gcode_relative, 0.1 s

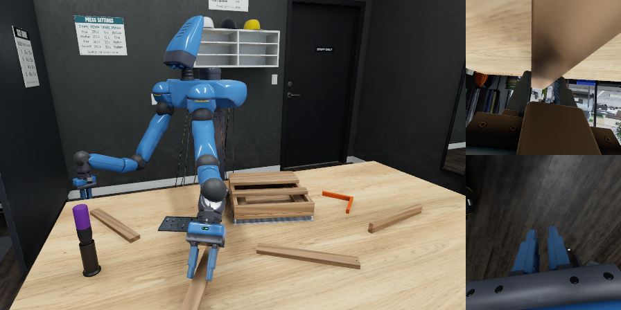R 605 -102 674, 6 1 -100, 96 28 6, 18. L 520 898 833, 54 49 -68, -67 74 0, 37. Base. Camera 798 1392 1317, -59 -75 -30, -79 61 -1

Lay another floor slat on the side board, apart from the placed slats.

T1 G91 G1 X0.1 Y-0.4 Z4.3
T2 G91 G1 X-0.3 Y0.1 Z4.5 A0.0 B0.0 C0.0 S26.8
